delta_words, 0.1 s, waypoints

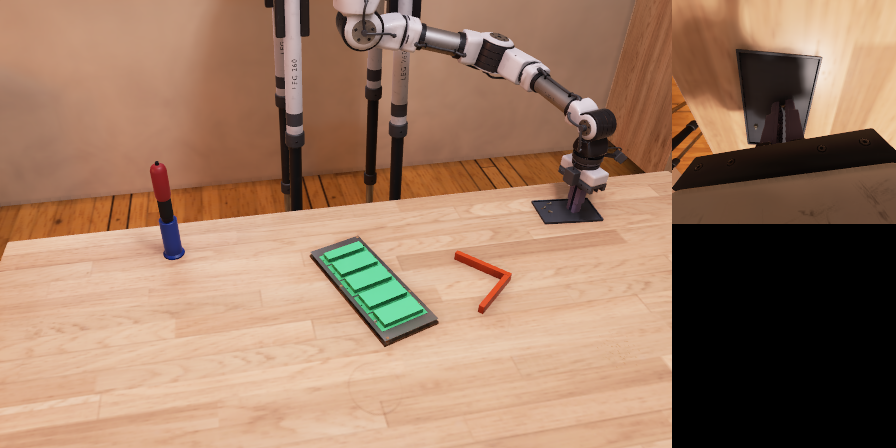R 591 871 1266, 0 100 0, 40 0 -92, 6. Base. Camera 894, 0 59 81, 100 0 0

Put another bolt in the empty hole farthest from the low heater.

R down 1 near 2 ccw 13 close 6 B500500500
